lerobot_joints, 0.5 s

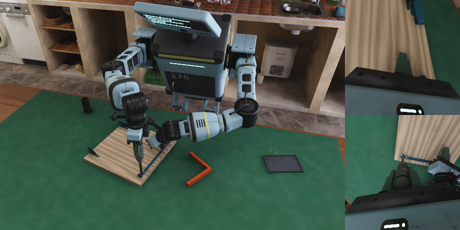R joints 125 7 -84 51 -93 99 -56, 647 -74 170, 1 -3 -100, -98 -18 0, 35. L joints 107 13 -92 81 -66 58 -64, 461 -97 29, -33 -58 -74, -87 50 -1, 0. Torso joints 341. Base. Camera 1317 261 889, -76 -23 -60, -27 96 -1
{"right_j1.pos": 125.3, "right_j2.pos": 6.7, "right_j3.pos": -83.6, "right_j4.pos": 51.4, "right_j5.pos": -92.9, "right_j6.pos": 98.5, "right_j7.pos": -55.5, "right_grip.pos": 32, "left_j1.pos": 107.5, "left_j2.pos": 13.0, "left_j3.pos": -92.5, "left_j4.pos": 81.2, "left_j5.pos": -65.5, "left_j6.pos": 58.5, "left_j7.pos": -63.9, "left_grip.pos": 0, "t1.pos": 341.4, "forward.pos": 0.0, "left.pos": 0.0, "turn_left.pos": 0.0}

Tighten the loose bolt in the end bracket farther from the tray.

{"right_j1.pos": 124.2, "right_j2.pos": 7.4, "right_j3.pos": -83.9, "right_j4.pos": 52.7, "right_j5.pos": -93.3, "right_j6.pos": 97.6, "right_j7.pos": -55.0, "right_grip.pos": 23, "left_j1.pos": 107.3, "left_j2.pos": 12.8, "left_j3.pos": -92.8, "left_j4.pos": 81.1, "left_j5.pos": -65.8, "left_j6.pos": 58.4, "left_j7.pos": -63.9, "left_grip.pos": 0, "t1.pos": 341.3, "forward.pos": 0.0, "left.pos": 0.0, "turn_left.pos": 0.0}
